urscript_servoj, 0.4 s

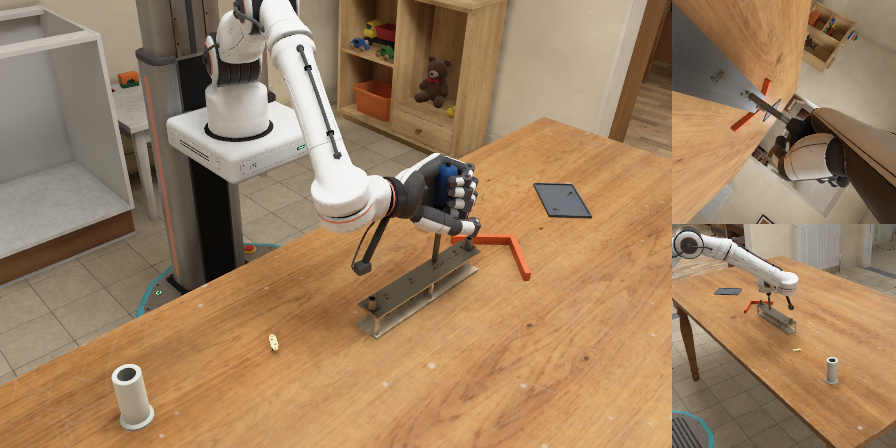R joints 21 52 73 -72 -108 -4, 787 17 169, 76 63 -17, -65 74 -17, 0, tips 50 92 145, 29 59 90, 8 55 93, -14 50 86, -31 48 82. Torso joints 448. Base. Camera 1228 -779 717, -60 58 -55, 69 73 1
servoj([0.3675, 0.9067, 1.2735, -1.2553, -1.8803, -0.0626])
rq_move(255)
set_thumb([0.050, 0.092, 0.145])
set_index([0.029, 0.059, 0.090])
set_middle([0.008, 0.055, 0.093])
set_ring([-0.014, 0.050, 0.086])
set_little([-0.031, 0.048, 0.082])
set_torso([0.448])
set_base([0.000, 0.000, 0.0000])

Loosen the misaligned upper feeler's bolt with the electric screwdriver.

servoj([0.3770, 0.7843, 1.4886, -1.2319, -1.6355, -0.2108])
set_thumb([0.049, 0.092, 0.145])
set_index([0.029, 0.065, 0.082])
set_middle([0.008, 0.064, 0.086])
set_ring([-0.016, 0.059, 0.078])
set_little([-0.032, 0.055, 0.073])
